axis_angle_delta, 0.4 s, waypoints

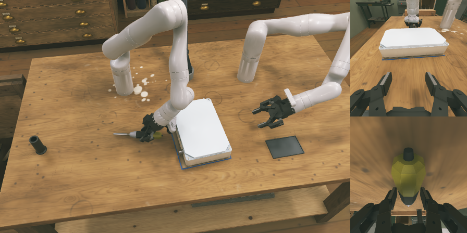R 377 -250 27, -10 -55 -83, 98 -18 0, 51. L 420 266 103, 0 -89 -45, -100 0 0, 70. Camera 1148 -214 1131, -61 8 -79, 14 99 0

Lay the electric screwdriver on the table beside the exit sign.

right position: 0.0 0.0 1.0; rotation: 1.00 -0.01 0.03 0.3; gripper: 5.1
left position: 0.0 0.0 0.0; rotation: 0.42 0.19 -0.89 0.6
